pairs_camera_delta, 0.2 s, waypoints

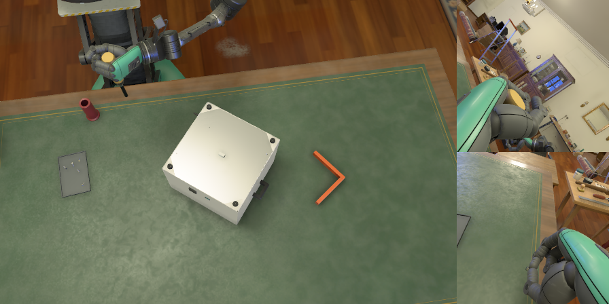R -762 -48 1274, 34 37 86, -10 93 -36, 0, tips 18 40 106, 20 52 108, 7 44 66, -10 42 58, -21 41 53. L -361 -245 1016, -97 -22 -6, 17 -89 43, 0, tips 36 -63 103, 19 -36 70, 6 -34 69, -9 -33 63, -22 -31 60. Base. Camera 1296, 0 -36 -93

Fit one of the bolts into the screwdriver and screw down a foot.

R: position x=+24 y=-2 z=+12 rotation rx=+0.1 ry=+0.1 rz=-1.2 thumb thumb_x=+1 thumb_y=+3 thumb_z=-1 index index_x=+0 index_y=-3 index_z=-1 middle middle_x=+0 middle_y=+0 middle_z=+0 ring ring_x=+0 ring_y=+0 ring_z=+0 little little_x=+1 little_y=-1 little_z=+0 | L: position x=+8 y=+19 z=+25 rotation rx=+5.6 ry=-7.6 rz=-5.5 thumb thumb_x=-1 thumb_y=-2 thumb_z=-1 index index_x=+1 index_y=-8 index_z=-14 middle middle_x=+0 middle_y=-10 middle_z=-9 ring ring_x=-1 ring_y=-9 ring_z=-8 little little_x=+1 little_y=-8 little_z=-12 | base forward=+0 left=+0 turn_left=+0.0
